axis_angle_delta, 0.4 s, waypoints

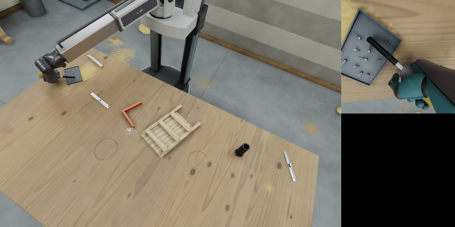R 714 -394 37, -53 -76 -39, 40 18 -90, 0, tips 36 65 101, 19 31 74, 5 28 74, -9 26 68, -20 27 68. Base. Camera 1124 621 943, -50 -21 -84, -49 87 7

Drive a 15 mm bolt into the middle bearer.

position: -0.9 -0.4 -0.2; rotation: 0.78 -0.61 -0.09 0.4; thumb: -0.1 0.2 -0.1; index: 0.2 -0.1 -0.5; middle: 0.0 0.0 0.0; ring: 0.0 0.2 -1.2; little: 0.3 0.1 -1.5
